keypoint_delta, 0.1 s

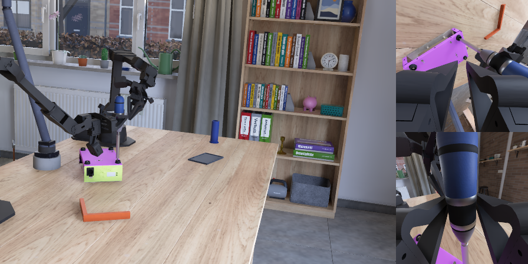R -244 307 1536, 68 -8 73, 73 0 -68, 34. L -231 316 1616, -28 79 -55, -4 -58 -81, 13. Camera 1298, 2 22 98, 100 -7 0

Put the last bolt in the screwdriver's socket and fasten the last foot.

R501501500502499496496500503 L500500500500503504500497496
